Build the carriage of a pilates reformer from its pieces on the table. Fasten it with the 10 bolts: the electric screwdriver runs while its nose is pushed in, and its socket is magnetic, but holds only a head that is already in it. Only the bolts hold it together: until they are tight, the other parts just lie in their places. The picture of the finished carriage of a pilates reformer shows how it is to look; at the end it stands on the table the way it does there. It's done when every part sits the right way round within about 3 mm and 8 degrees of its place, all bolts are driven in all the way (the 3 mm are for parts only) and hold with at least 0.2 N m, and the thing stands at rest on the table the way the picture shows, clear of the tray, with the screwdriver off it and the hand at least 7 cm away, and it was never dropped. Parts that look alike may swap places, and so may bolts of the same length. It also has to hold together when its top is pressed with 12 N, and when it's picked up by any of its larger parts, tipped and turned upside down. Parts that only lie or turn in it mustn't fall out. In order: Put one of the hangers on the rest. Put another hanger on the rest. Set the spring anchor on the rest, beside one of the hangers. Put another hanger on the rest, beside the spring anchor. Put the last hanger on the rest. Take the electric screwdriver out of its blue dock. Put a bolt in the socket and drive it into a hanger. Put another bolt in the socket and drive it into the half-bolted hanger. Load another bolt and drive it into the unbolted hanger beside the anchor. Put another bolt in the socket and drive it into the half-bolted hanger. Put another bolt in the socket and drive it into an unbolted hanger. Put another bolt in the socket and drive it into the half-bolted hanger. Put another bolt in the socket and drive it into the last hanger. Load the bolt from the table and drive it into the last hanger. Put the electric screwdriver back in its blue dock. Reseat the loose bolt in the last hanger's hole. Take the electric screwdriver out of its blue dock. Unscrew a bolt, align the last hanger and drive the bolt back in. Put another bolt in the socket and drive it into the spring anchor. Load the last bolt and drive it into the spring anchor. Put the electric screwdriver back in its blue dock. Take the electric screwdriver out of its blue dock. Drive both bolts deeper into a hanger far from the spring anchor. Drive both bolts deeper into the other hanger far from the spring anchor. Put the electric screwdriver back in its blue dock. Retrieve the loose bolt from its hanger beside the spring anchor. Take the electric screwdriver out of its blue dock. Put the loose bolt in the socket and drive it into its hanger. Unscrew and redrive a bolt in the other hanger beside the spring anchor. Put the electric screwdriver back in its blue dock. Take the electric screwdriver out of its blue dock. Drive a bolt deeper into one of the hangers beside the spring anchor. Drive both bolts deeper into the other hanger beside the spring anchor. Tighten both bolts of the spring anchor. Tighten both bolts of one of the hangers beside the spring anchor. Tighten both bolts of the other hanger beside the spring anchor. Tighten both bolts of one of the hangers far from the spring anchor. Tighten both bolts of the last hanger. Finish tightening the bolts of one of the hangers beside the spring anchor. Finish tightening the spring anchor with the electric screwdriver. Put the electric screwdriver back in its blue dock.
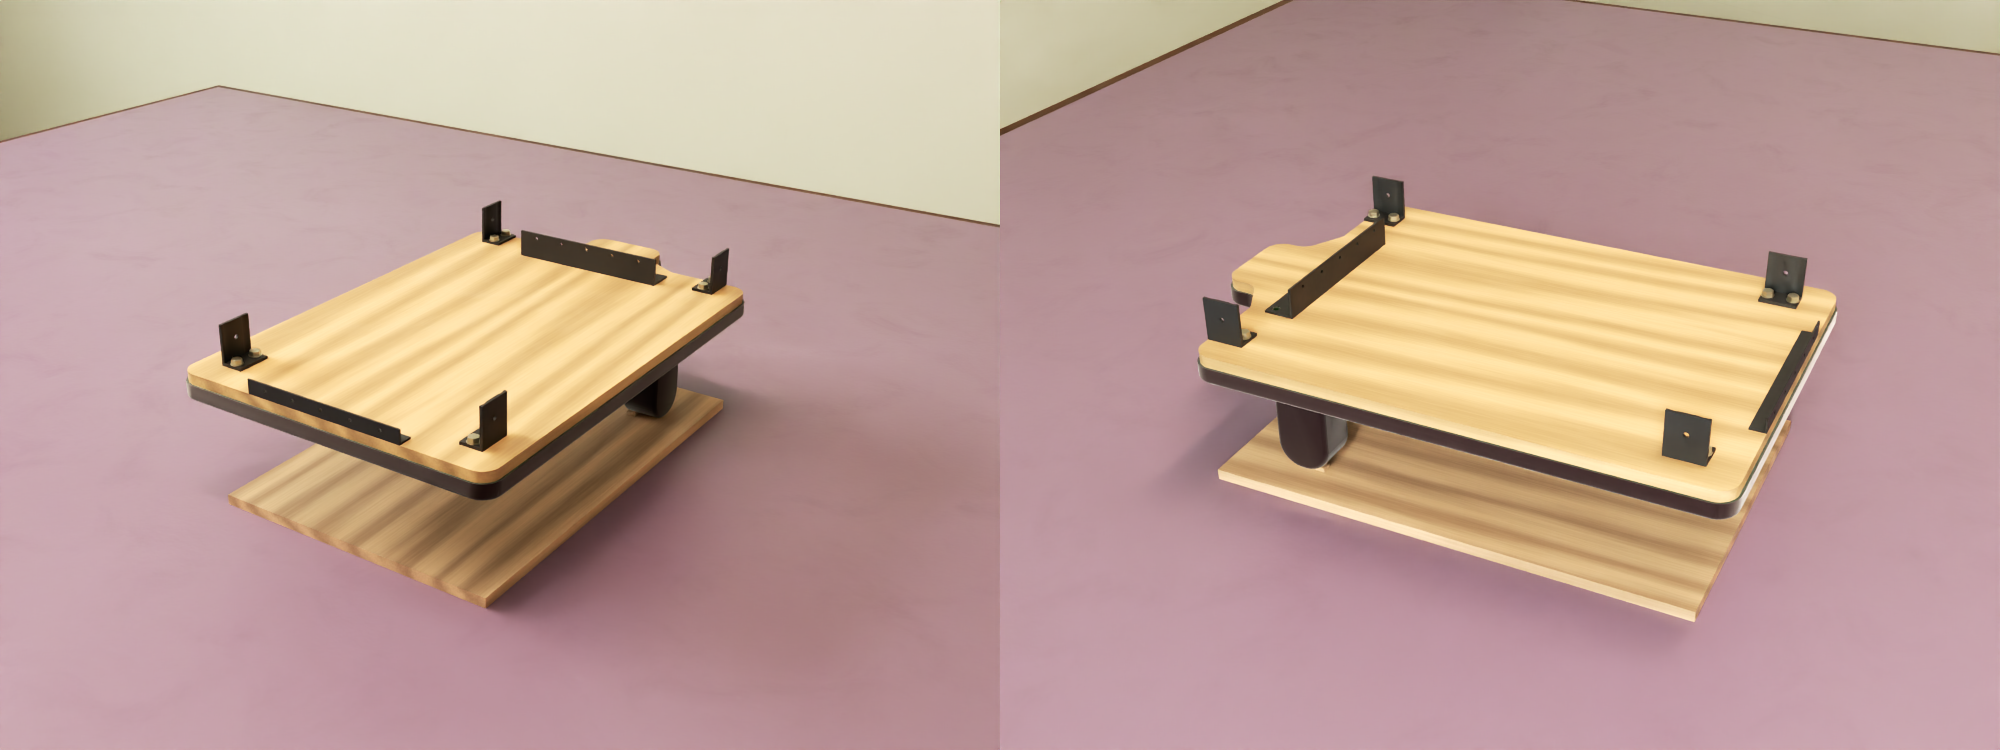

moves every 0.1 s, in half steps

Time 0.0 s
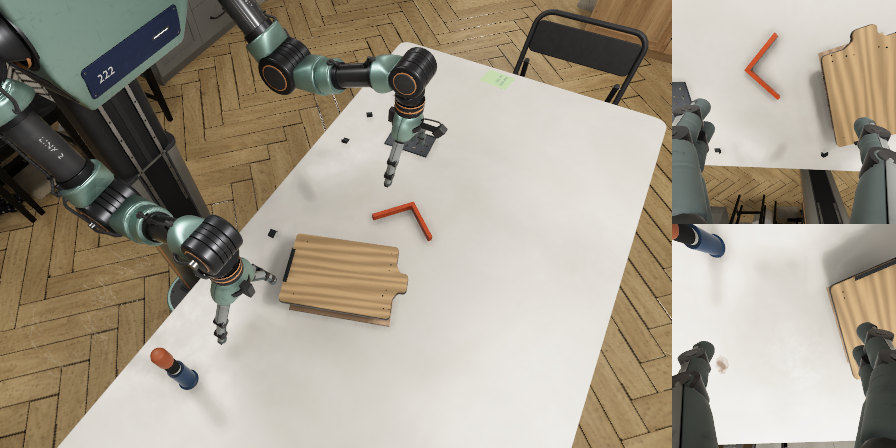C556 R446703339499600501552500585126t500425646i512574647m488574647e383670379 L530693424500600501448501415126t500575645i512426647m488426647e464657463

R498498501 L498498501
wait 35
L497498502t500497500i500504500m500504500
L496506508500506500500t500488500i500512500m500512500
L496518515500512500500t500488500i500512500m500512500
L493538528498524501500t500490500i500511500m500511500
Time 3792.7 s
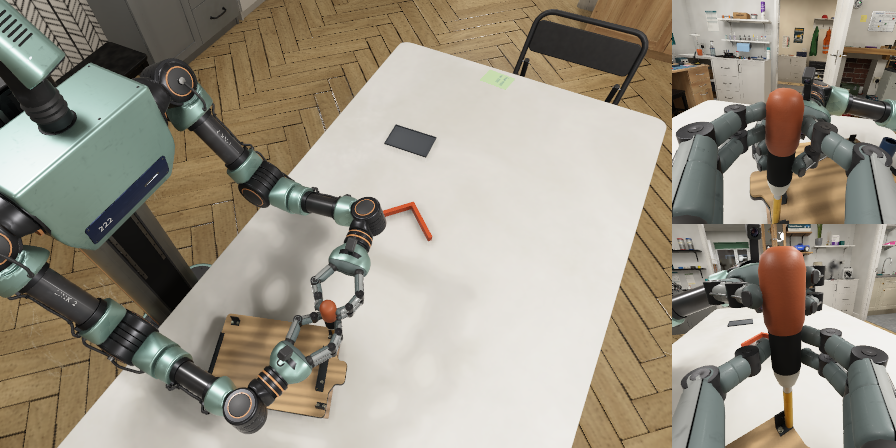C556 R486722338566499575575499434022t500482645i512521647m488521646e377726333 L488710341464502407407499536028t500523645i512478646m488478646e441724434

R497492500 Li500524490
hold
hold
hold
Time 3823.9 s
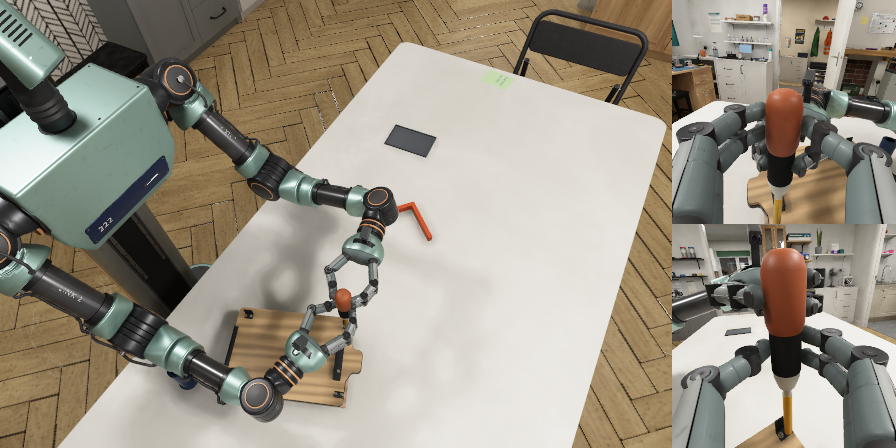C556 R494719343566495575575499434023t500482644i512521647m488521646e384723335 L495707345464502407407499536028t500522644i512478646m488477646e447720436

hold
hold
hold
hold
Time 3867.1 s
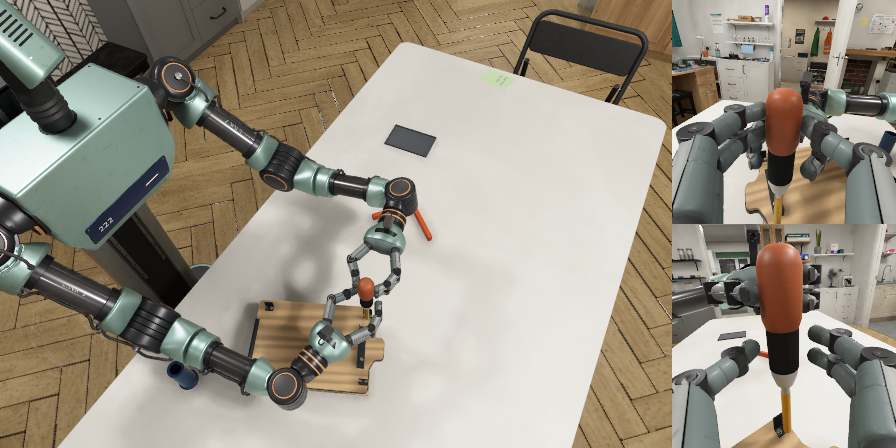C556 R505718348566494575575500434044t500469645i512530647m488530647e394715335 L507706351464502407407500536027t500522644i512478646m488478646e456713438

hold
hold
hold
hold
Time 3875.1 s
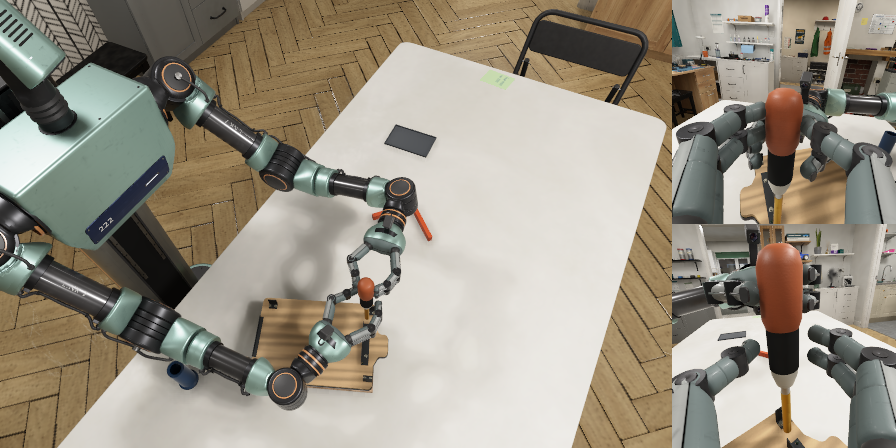C556 R505718348566494575575500434044t500469645i512530647m488530647e394715335 L507706351464502407407500536027t500522644i512478646m488478646e456713438

hold
hold
hold
hold
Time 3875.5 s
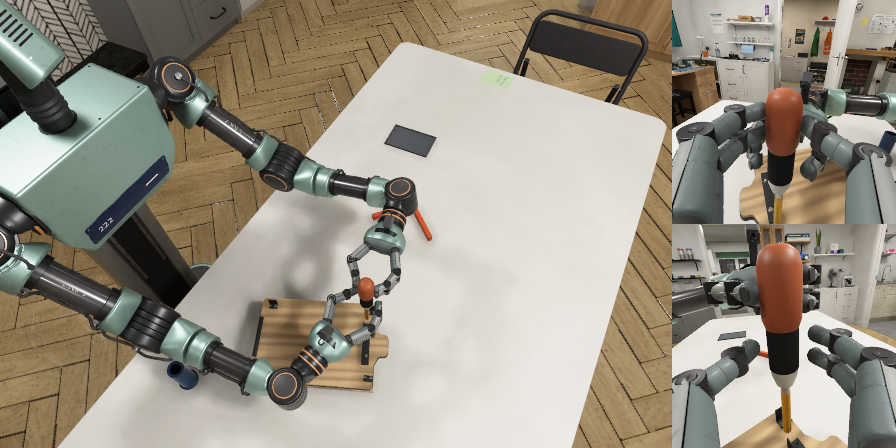C556 R505718348566494575575500434044t500469645i512530647m488530647e394715335 L507706351464502407407500536027t500522644i512478646m488478646e456713438

hold
Rt500496501i500504500m500504500 L496496501
R497488500t500494501i500506500m500506500 L496486501
R497478500m500506500 L497476502
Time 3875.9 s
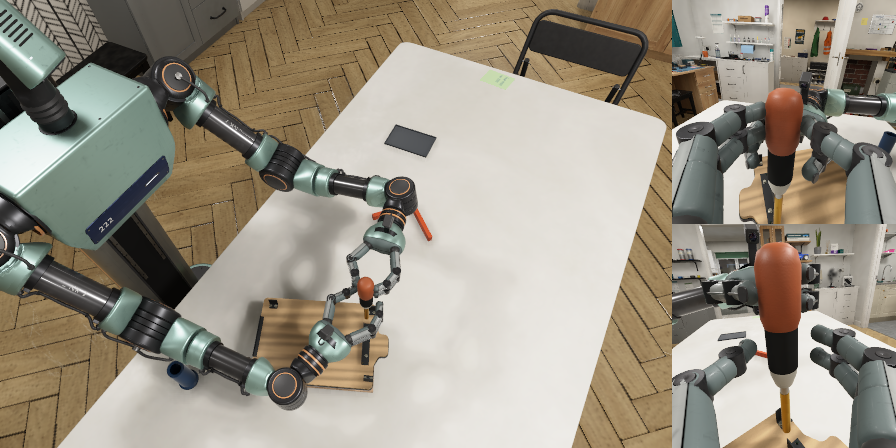C556 R506717348566494575575500434051t500465646i512533647m488533647e394715335 L507705351464502407407500536027t500522644i512478646m488478646e456713438

R498464501t500497500 L497464502
R498456501 L497458502
R498460501 L497460500
R497468500 L497466500
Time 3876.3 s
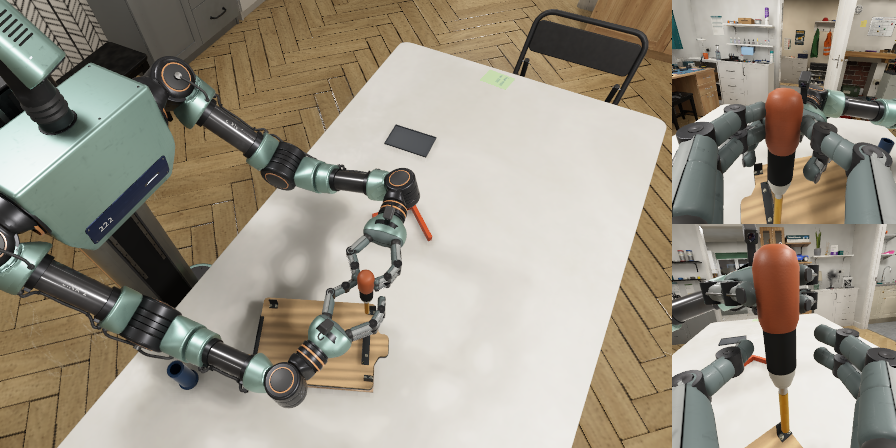C556 R506710348566494575575500434055t500463646i512535647m488536647e394714336 L507698351464502407407500536027t500522644i512478646m488478646e457712438

R497482500 L496480501
L496490501
hold
hold
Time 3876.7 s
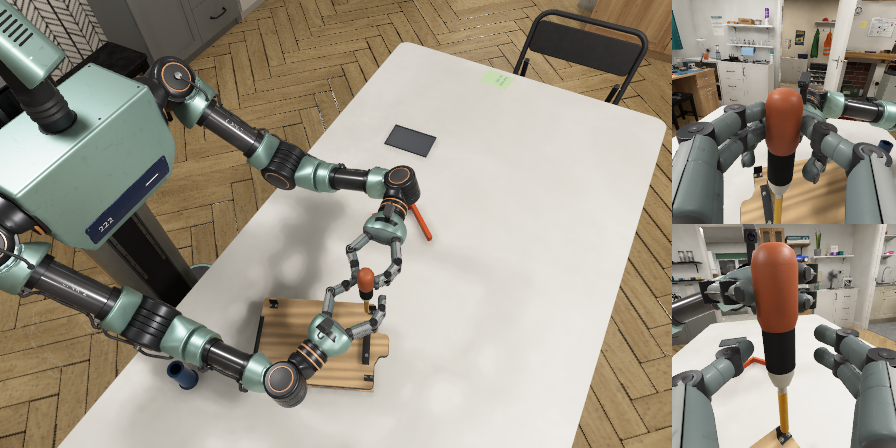C556 R506709348566494575575500434056t500463646i512535647m488536647e394714336 L507696351464502407407500536027t500522644i512478646m488478646e457712438

hold
hold
hold
hold
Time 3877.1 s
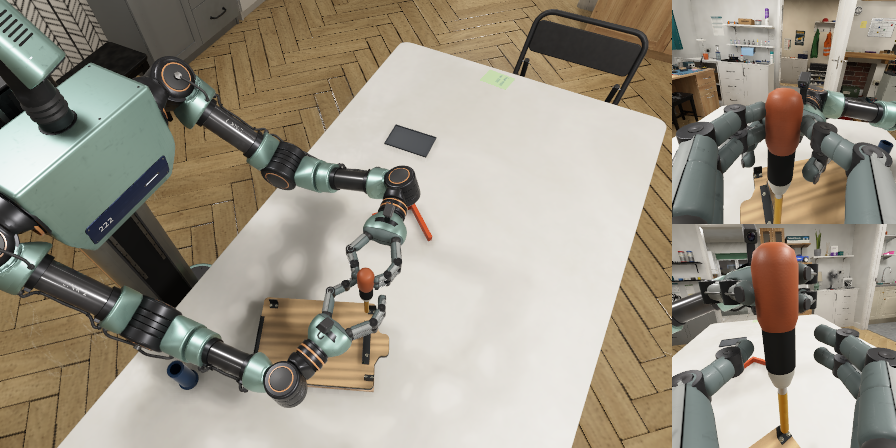C556 R506709348566494575575500434056t500463646i512535647m488536647e394714336 L507696351464502407407500536027t500522644i512478646m488478646e457712438

hold
hold
B500508500
B500522500
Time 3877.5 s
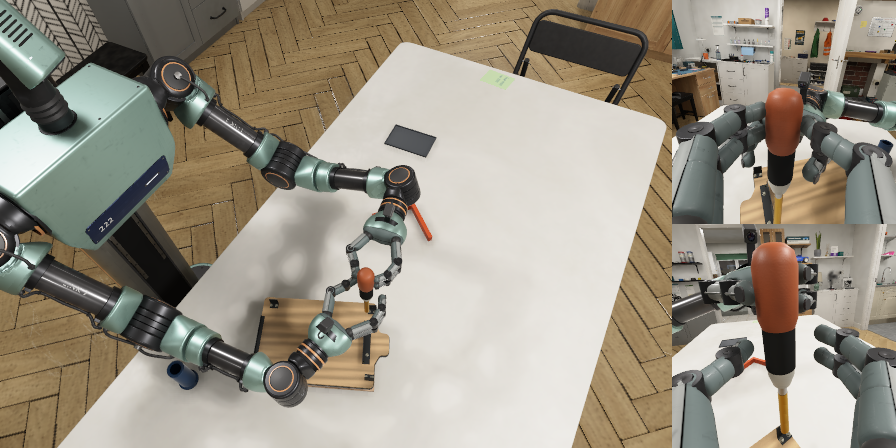C556 R506709348566494575575500434056t500463646i512535647m488536647e395714336 L507696351464503407407500536027t500522644i512478646m488478646e457712438

B501539500
B501550500
B501555501
B500551501
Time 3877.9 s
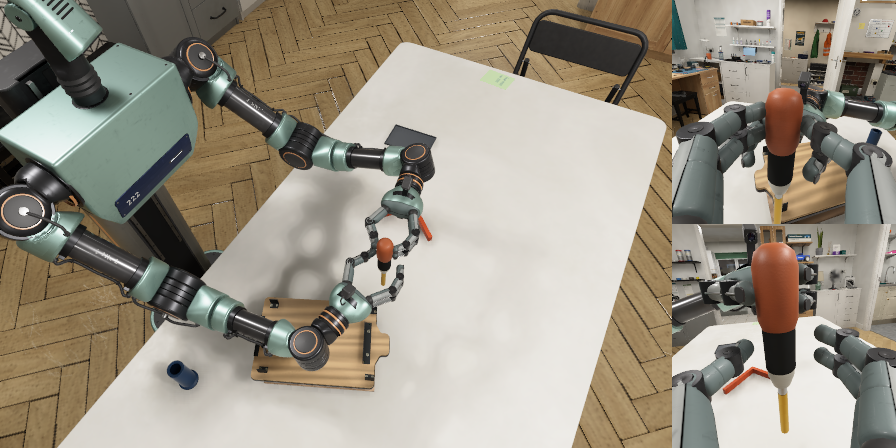C556 R518709368566494575575500434056t500463646i512535647m488536647e404714352 L519696371464502407407499536027t500522644i512478646m488478646e467712454

R493496498 B500540500
B500524500
hold
hold
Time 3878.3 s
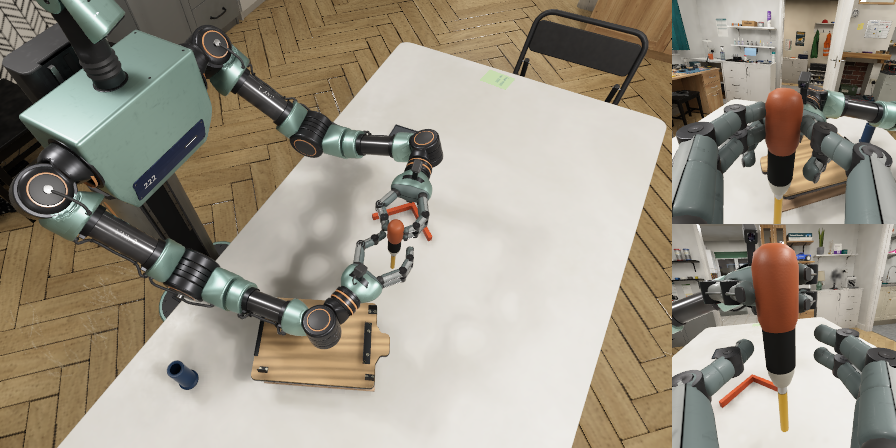C556 R522709375566494575575500434056t500463646i512535647m488536647e410715362 L523696378464502407407500536027t500522644i512478646m488478646e473712464

hold
hold
hold
hold
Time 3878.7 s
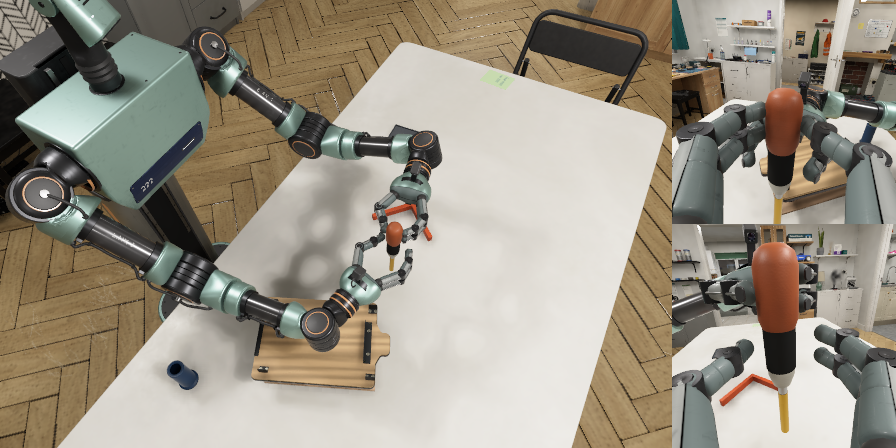C556 R522709374566494575575500434056t500463646i512535647m488536647e410714362 L523696377464502407407500536027t500522644i512478646m488478646e472712464

hold
hold
hold
hold
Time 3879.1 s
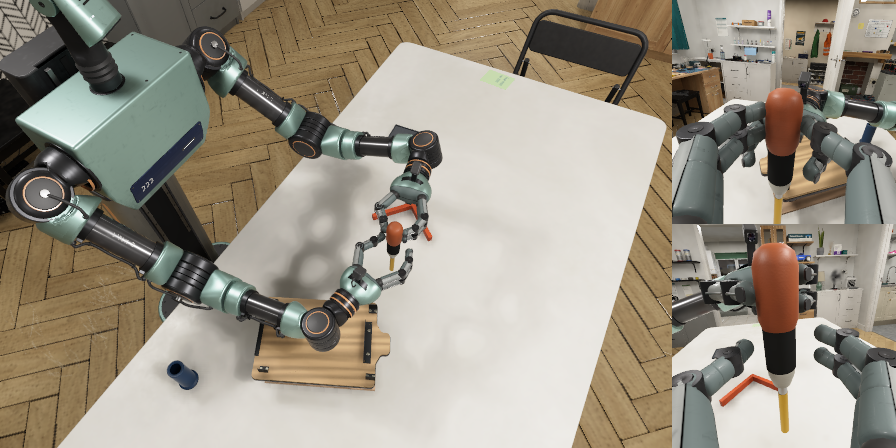C556 R522709374566494575575500434056t500463646i512535647m488536647e410714362 L523696377464502407407500536027t500522644i512478646m488478646e473712464

hold
R494498499 L494496499
R490498493 L490498493
R481500481 L481500481
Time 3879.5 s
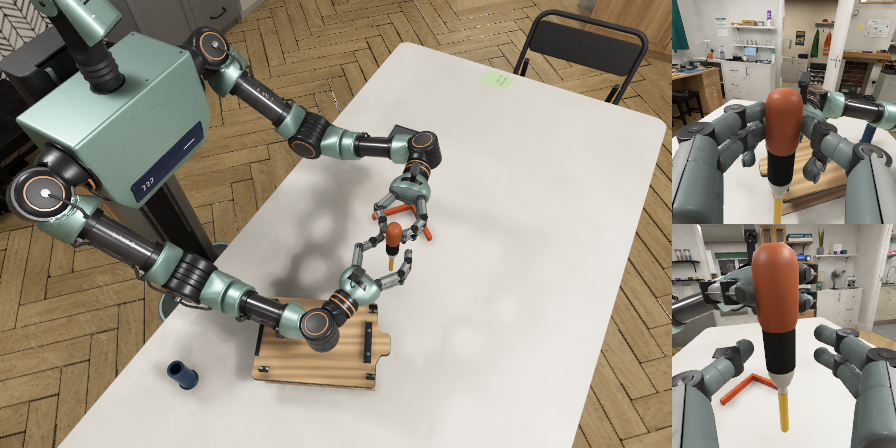C556 R521709373566494575575500434056t500463646i512535647m488536647e410715362 L522696376464502407407500536027t500522644i512478646m488478646e472712464

R470502463498500501500 L471504461
R458506447 L461508444498500501500
R450510432498500504500 L456512433
R449514428 L453514430500500503500
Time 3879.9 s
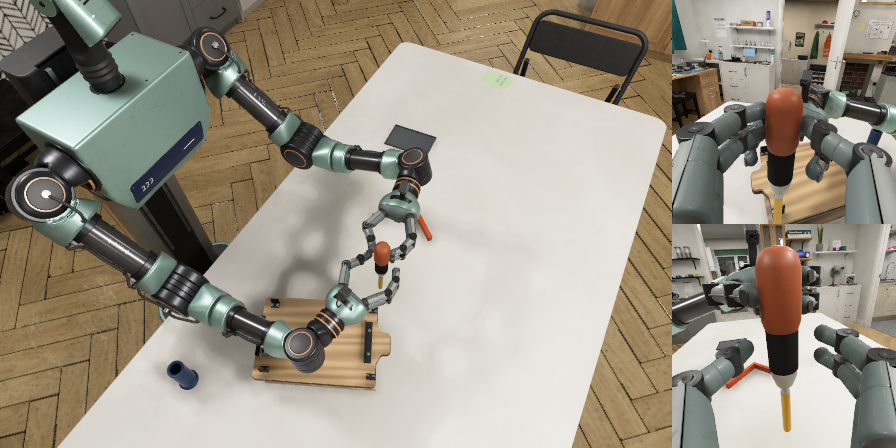C556 R513711362566497575575501434056t500463646i512535647m488536647e405718356 L515699365464501407407499536027t500522644i512478646m488478646e468714457

R455514436 L458514439
R467512455498500501500 L467514455
R481510474 L481510474
R490508490 L490506490
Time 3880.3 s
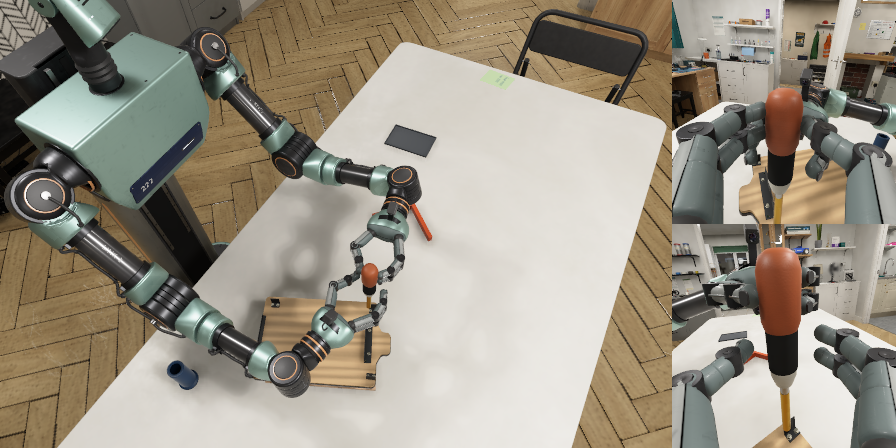C556 R507714353566498575575501434056t500463646i512535647m488536647e400719350 L509702356464501407407498536027t500522644i512478646m488478646e463716451

hold
hold
L498496501
hold
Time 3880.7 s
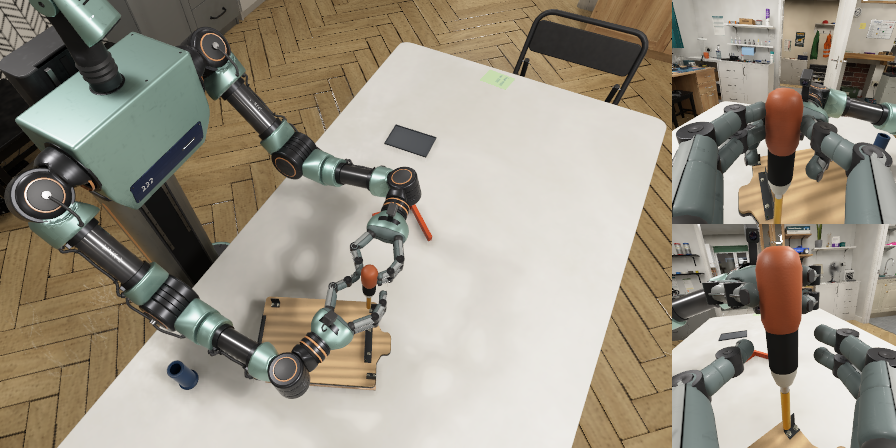C556 R507714353566498575575501434056t500463646i512535647m488536647e400719349 L509702356464501407407498536027t500522644i512478646m488478646e462716451

hold
hold
hold
hold
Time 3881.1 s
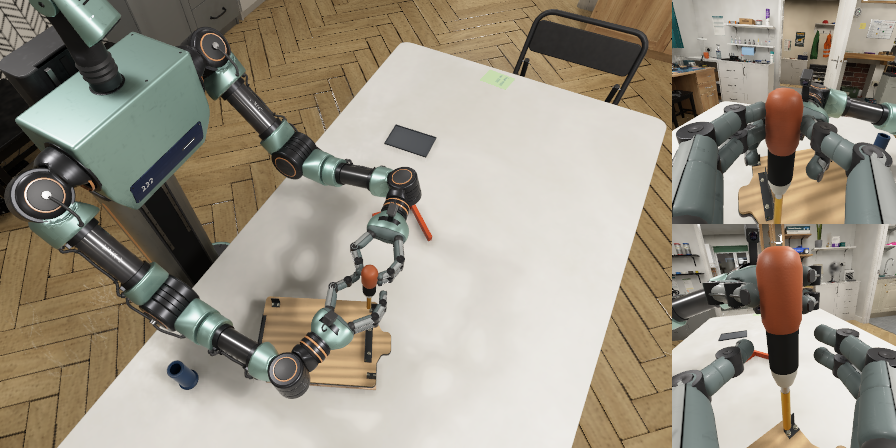C556 R507714353566498575575501434056t500463646i512535647m488536647e400719349 L509702356464501407407498536027t500522644i512478646m488478646e462716450

hold
hold
hold
hold
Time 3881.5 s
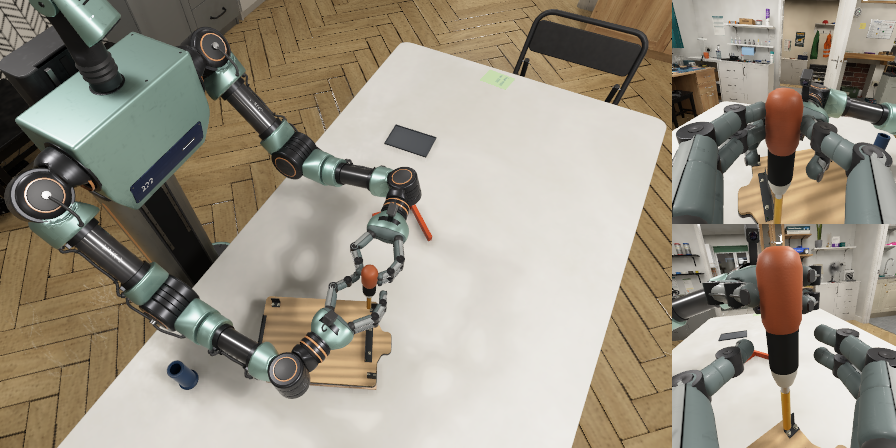C556 R507714353566498575575501434056t500463646i512535647m488536647e400719349 L509702356464501407407498536027t500522644i512478646m488478646e462716450

hold
hold
hold
hold
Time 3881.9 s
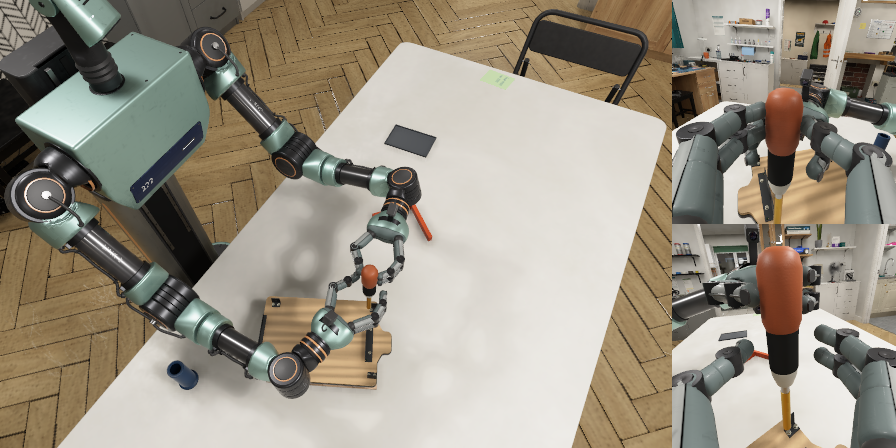C556 R507714353566498575575501434056t500463646i512535647m488536647e400719349 L509702356464501407407498536027t500522644i512478646m488478646e462716450

hold
hold
hold
hold
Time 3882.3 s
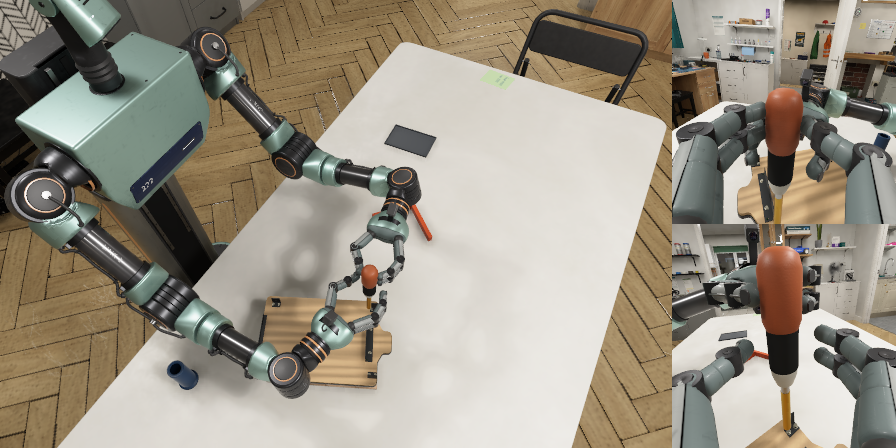C556 R507714353566498575575501434056t500463646i512535647m488536647e400719349 L509702356464501407407498536027t500522644i512478646m488478646e462716450

hold
hold
hold
hold
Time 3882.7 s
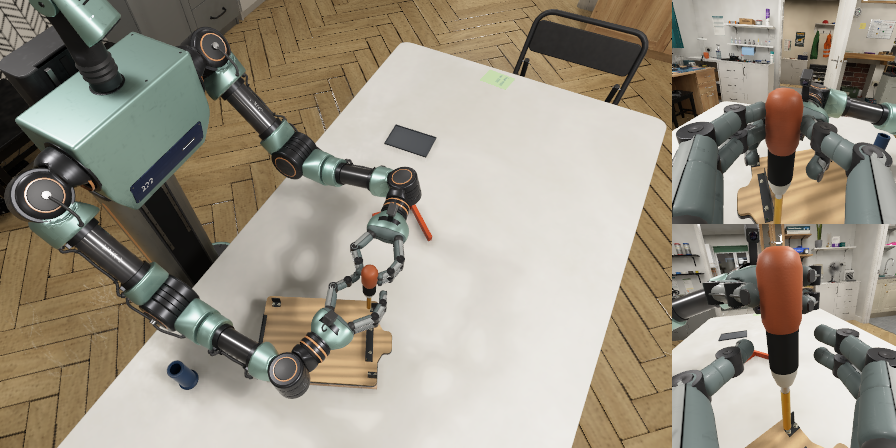C556 R507714353566498575575501434056t500463646i512535647m488536647e400719349 L509702356464501407407498536027t500522644i512478646m488478646e462716450

hold
hold
hold
hold
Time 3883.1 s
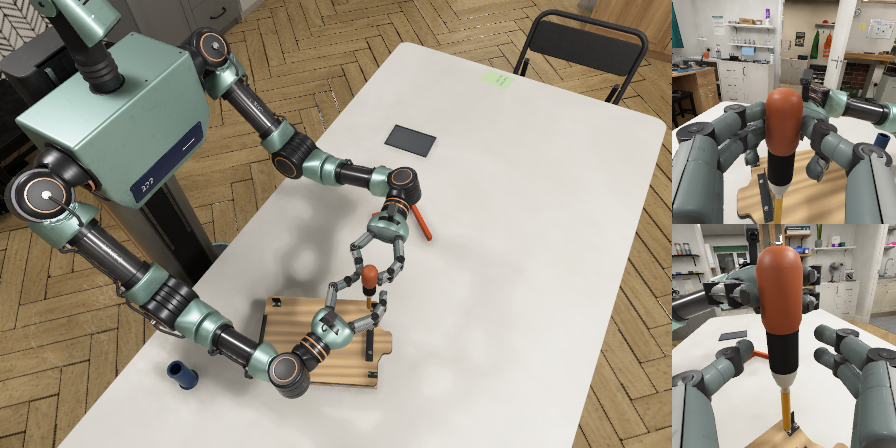C556 R507714353566498575575501434056t500463646i512535647m488536647e400719349 L509702356464501407407498536027t500522644i512478646m488478646e462716450

hold
hold
hold
hold
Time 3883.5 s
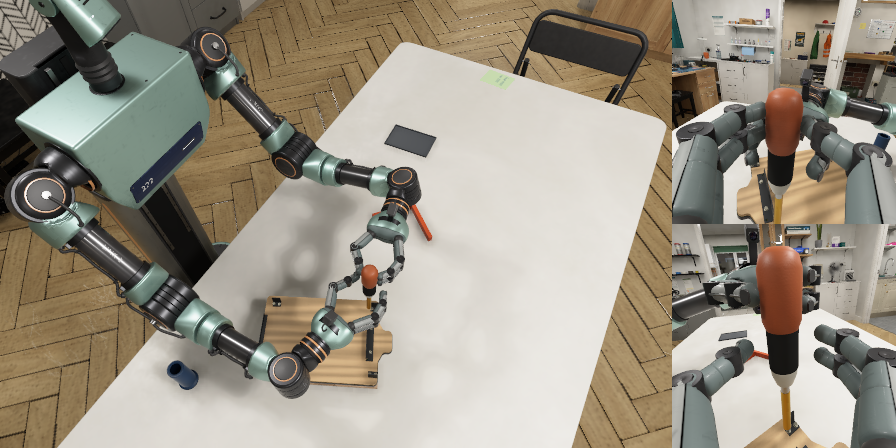C556 R507714353566498575575501434056t500463646i512535647m488536647e400719349 L509702356464501407407498536027t500522644i512478646m488478646e462716450

hold
hold
hold
hold
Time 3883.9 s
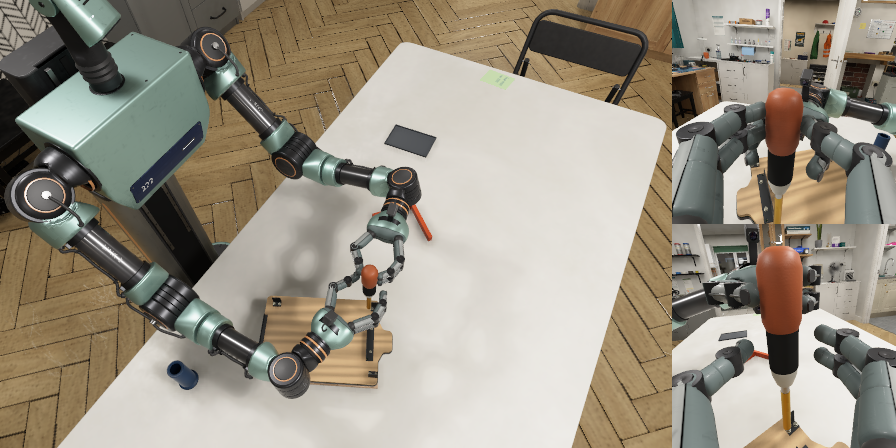C556 R507714353566498575575501434056t500463646i512535647m488536647e400719349 L509702356464501407407498536027t500522644i512478646m488478646e462716450

hold
hold
hold
hold
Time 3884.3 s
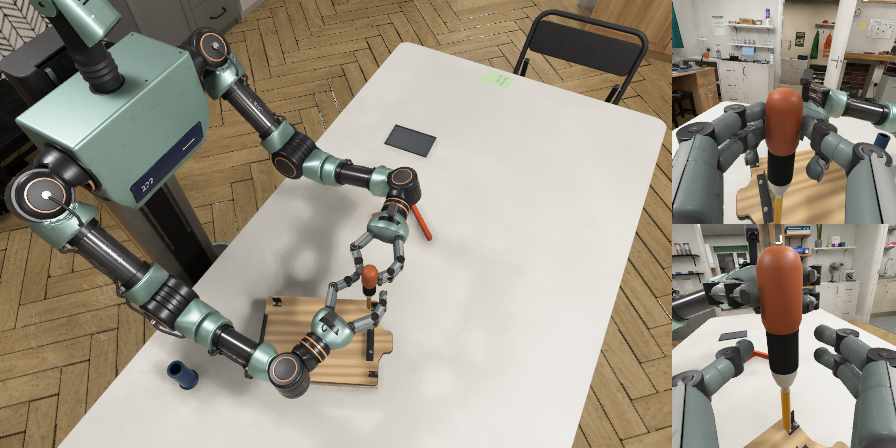C556 R507714353566498575575501434056t500463646i512535647m488536647e400719349 L509702356464501407407498536027t500522644i512478646m488478646e462716450

hold
hold
hold
hold
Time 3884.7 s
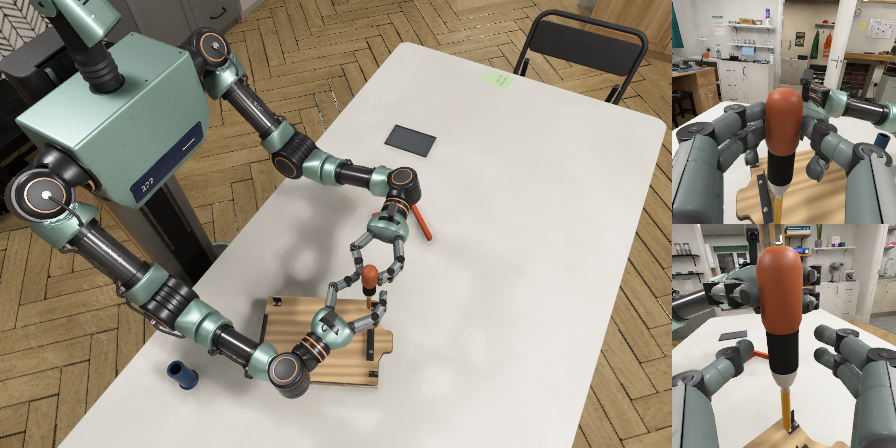C556 R507714353566498575575501434056t500463646i512535647m488536647e400719349 L509702356464501407407498536027t500522644i512478646m488478646e462716450

hold
hold
hold
hold
